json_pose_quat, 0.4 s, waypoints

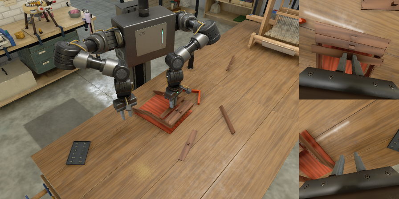R 431 -339 152, 0 0 -100, 0 -100 0, 30. L 449 -52 105, 0 0 -100, 33 -94 0, 17. Base. Camera 1226 -648 1008, -65 37 -66, 51 86 -3
{"right": {"position": [0.431, -0.339, 0.152], "rotation": [0.001, -1.000, 0.000, 0.000], "gripper": 0.030}, "left": {"position": [0.449, -0.052, 0.105], "rotation": [0.001, 0.986, 0.167, -0.002], "gripper": 0.017}, "base": [0.000, 0.000, 0.000]}

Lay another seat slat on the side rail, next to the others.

{"left": {"position": [0.450, -0.053, 0.100], "rotation": [0.001, 0.986, 0.168, -0.001], "gripper": 0.000}}
